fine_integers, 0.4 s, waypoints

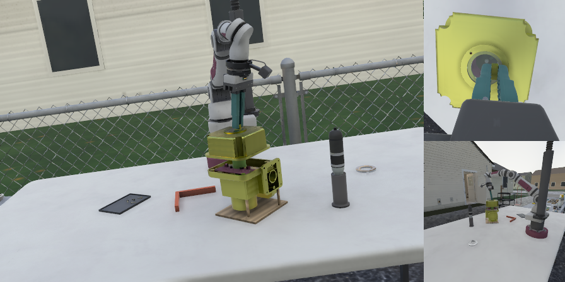R 486 29 1015, -12 -13 -98, -74 68 0, 8. Camera 1689 -28 1258, -97 -2 -23, 2 99 -14
48612,2911,101549,11982,-27252,1128,759

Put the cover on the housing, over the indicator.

48627,2929,99107,11981,-27234,1134,5
